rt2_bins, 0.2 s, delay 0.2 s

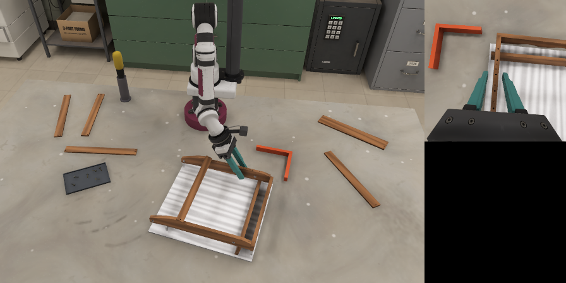R 326 170 56, 10 49 -87, 98 -19 1, 32. Camera 1177 185 997, -72 -10 -69, -13 99 0

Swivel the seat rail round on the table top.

0 128 128 128 128 128 128 253
